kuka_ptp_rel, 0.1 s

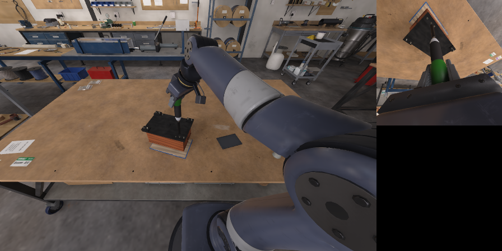R joints -21 5 79 15 71 -30, 443 205 405, 31 38 -87, -77 64 0, 35. Torso joints 430. Base. Head 0 45. Camera 22 154 698, 70 0 -71, 0 -100 0

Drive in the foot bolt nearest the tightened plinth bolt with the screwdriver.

GRIP(0.3)
